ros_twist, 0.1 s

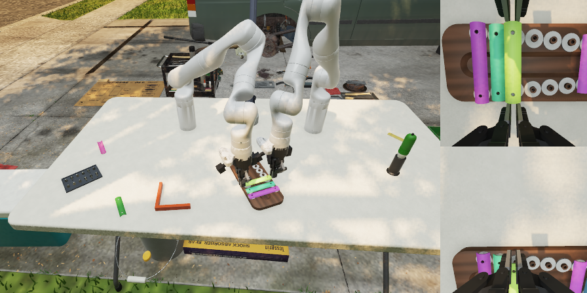R 505 -30 56, -2 3 -100, -92 -40 0, 6. L 447 96 56, 2 -3 -100, -91 -41 0, 7. Camera 1208 -29 790, -78 -9 -62, -9 100 -3

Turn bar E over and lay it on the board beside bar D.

right_twist: {linear: {x: -0.007, y: 0.000, z: -0.001}, angular: {x: 0.00, y: 0.00, z: 0.00}}
right_gripper: {position: 0.008}
left_twist: {linear: {x: -0.007, y: -0.007, z: -0.009}, angular: {x: 0.00, y: 0.00, z: 0.00}}
left_gripper: {position: 0.009}
